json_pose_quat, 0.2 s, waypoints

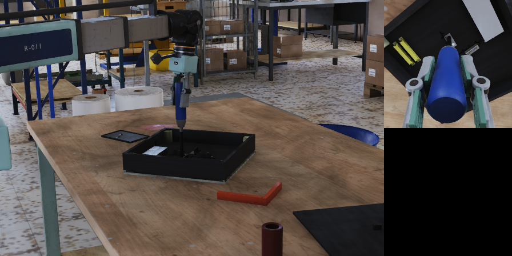R 679 293 201, -14 -4 -99, -25 97 -1, 31. Base. Camera 16 -1396 583, 37 90 -25, 92 -39 -2
{"arm": {"position": [0.679, 0.293, 0.201], "rotation": [0.071, 0.125, -0.989, 0.013], "gripper": 0.031}, "base": [0.000, 0.000, 0.000]}

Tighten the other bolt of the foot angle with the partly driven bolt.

{"arm": {"position": [0.681, 0.292, 0.202], "rotation": [0.070, 0.125, -0.990, 0.014], "gripper": 0.022}}
